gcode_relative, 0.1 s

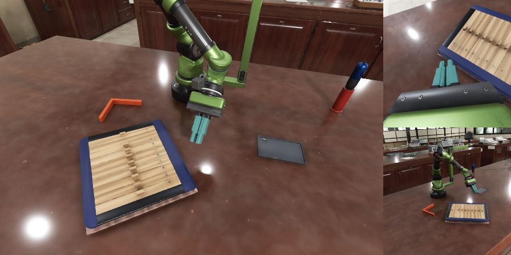R 389 136 111, 69 -7 -72, -10 -100 1, 6. Camera 785 231 508, -72 -20 -66, -29 96 2

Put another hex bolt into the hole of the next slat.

G91 G1 X1.9 Y-21.0 Z0.7 A-0.5 B-3.8 C-6.8 S0.1
